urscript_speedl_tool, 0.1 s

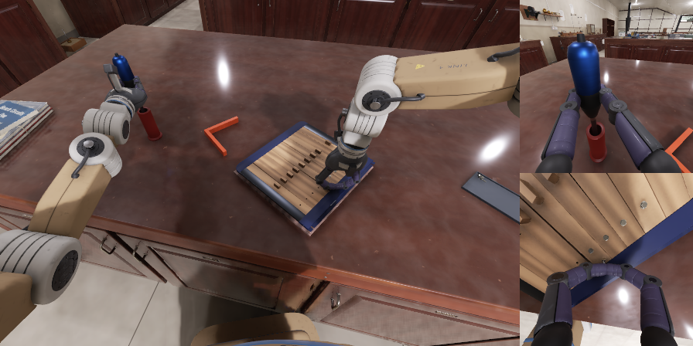R 201 508 366, -1 100 0, 100 1 3, 0, tips 0 -5 129, 0 4 129. L -337 330 608, -11 10 99, 99 -3 11, 17, tips 0 -9 150, 0 -43 157. Base. Head -8 50. Camera 533, 0 77 64, 100 0 0

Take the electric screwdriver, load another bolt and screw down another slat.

speedl(in_tool([0.004, -0.003, 0.000, 0.00, 0.00, 0.00]), a=5) # right
rq_move(255) # right
set_thumb([0.000, 0.000, 0.000]) # right
set_index([0.000, -0.010, -0.005]) # right
speedl(in_tool([0.000, 0.000, 0.000, 0.00, 0.00, 0.00]), a=5) # left
rq_move(250) # left
set_thumb([0.000, 0.000, 0.000]) # left
set_index([0.000, 0.000, 0.000]) # left
set_base([0.000, 0.000, 0.00])
set_head([0.00, 0.00])
